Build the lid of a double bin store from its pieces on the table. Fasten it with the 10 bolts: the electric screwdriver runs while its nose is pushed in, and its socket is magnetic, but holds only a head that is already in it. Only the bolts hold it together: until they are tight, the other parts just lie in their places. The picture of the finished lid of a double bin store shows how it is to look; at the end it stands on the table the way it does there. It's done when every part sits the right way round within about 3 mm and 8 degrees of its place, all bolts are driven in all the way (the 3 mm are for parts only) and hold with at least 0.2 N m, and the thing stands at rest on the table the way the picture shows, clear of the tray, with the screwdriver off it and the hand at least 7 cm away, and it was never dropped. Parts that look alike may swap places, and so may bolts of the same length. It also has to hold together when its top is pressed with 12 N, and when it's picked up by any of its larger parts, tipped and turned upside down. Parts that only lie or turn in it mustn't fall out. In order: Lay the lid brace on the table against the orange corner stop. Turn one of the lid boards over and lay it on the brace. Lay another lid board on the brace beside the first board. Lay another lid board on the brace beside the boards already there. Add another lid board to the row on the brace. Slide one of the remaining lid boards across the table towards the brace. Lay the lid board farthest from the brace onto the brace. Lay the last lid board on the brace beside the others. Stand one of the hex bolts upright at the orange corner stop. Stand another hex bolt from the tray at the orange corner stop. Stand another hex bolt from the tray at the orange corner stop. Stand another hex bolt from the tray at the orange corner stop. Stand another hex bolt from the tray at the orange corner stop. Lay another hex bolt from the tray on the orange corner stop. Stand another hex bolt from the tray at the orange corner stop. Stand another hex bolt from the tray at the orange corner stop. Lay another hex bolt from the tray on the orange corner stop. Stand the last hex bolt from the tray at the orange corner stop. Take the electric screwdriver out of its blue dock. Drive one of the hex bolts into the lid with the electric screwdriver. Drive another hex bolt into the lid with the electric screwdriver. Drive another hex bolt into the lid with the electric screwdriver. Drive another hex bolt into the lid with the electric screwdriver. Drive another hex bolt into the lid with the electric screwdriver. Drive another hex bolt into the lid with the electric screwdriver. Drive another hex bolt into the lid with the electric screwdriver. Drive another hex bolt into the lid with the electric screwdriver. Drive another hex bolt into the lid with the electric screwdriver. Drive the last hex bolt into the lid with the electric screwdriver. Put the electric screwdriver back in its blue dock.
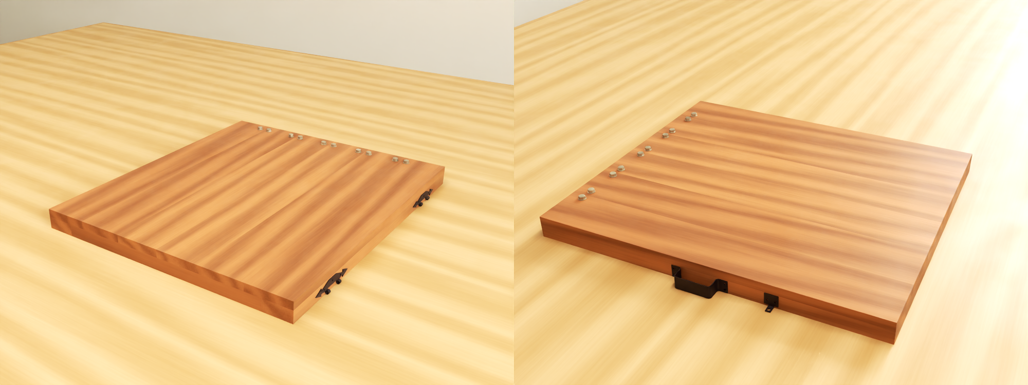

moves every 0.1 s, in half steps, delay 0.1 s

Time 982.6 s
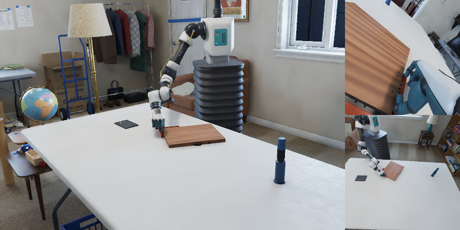C517 R476666717502599488519488403029t516516607i516578608m507544574r490541566l479539559e487601821

hold
hold
hold
hold
hold
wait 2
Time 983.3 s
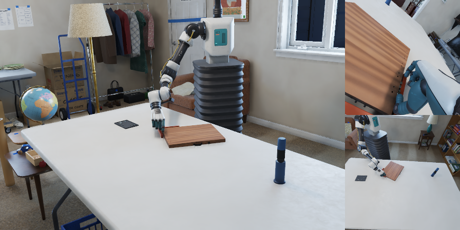C517 R476666717502599488519488403029t516516607i516578608m507544574r490541566l479539559e487601821

hold
Rt501500500
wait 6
Rt500499500
R502496502
R502496504t500499499
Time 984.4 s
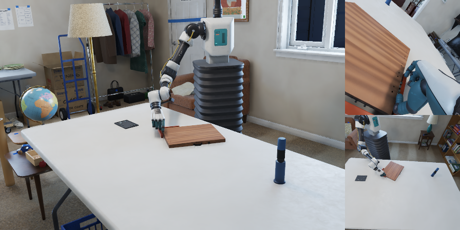C517 R476666717502599488519488403029t516517607i516578608m507544574r490541566l479539559e487601821

R500494506
R501488508
R501480508
R502472506t500499500
R500470506t500499500
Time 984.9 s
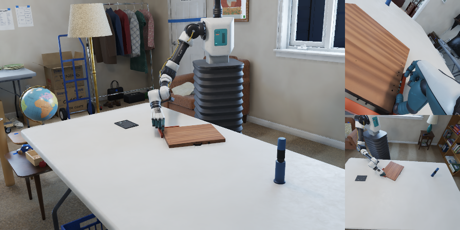C517 R475664718502599488519488403029t516517607i516578608m507544574r490541566l479539559e485600824

R495470510t500499500
R483470519500504500500t500501500
R470474532500516500500
R459476545502528500500t501506500i501493500
R446482558502540500500t501513500i501488500
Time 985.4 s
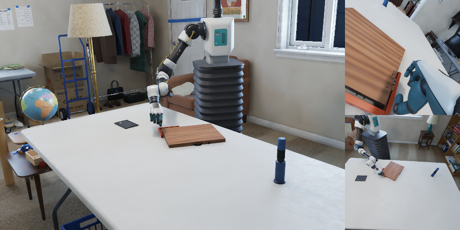C517 R471657723501599488512488401029t516517607i516578608m507544574r490541566l479539559e477596832

R438484566504552500500i501488500
R435490570504560500500i501488500
R435492570504564500500i501495500
R434496568504564500500t501502500i501495500
R434498566504566500500t500502500i500499500
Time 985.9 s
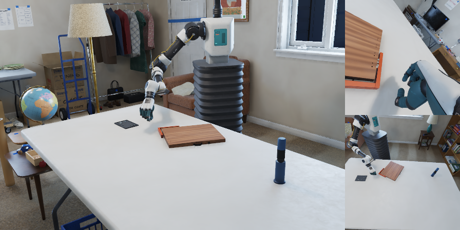C517 R454655740497600492466491406008t517530607i518562608m507544574r490541566l479539559e468587846

R436502566502566498500t500497499i501495499m500500499r500500499
R436502566502564498500t500500498i501495498m500500497r500500497l500500497
R440502562504560498500t501501498i501495498
R444502558504556498500m500500497r500500497l501500497
R447504552502550498500t500502499m500500497r500500497l501501497
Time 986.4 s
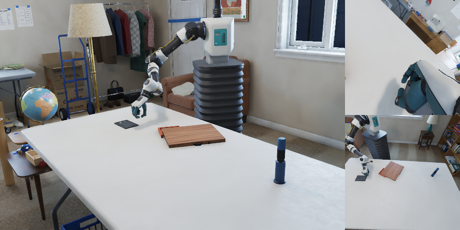C517 R438656756496600496422494437004t518531605i519556606m507544571r490541564l479539557e462579850

R451508547502544500500t500502502i499504502m499500502r500500502l500500502
R459510541502536500500m500500502r500500502l500500502
R466512534502528498500t500501501m500500502r500500504l500499503
R472512528502520498500m500500502l500500502
R479514519502514500500
